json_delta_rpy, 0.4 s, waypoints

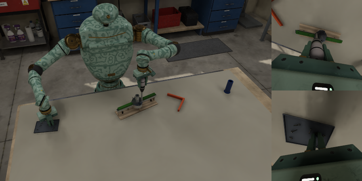R 485 -467 15, 0 0 -100, -32 95 0, 9. L 491 146 217, 0 0 -100, 26 -97 0, 36. Base. Camera 1556 -194 1159, -72 20 -66, 27 96 0

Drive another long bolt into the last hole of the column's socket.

{"right": {"position": {"x": 0.4, "y": -0.1, "z": -0.6}, "grip": 0.09}, "left": {"position": {"x": -0.3, "y": 0.4, "z": -3.6}, "rotation": {"roll": 0.2, "pitch": 0.3, "yaw": -0.1}, "grip": 0.24}}
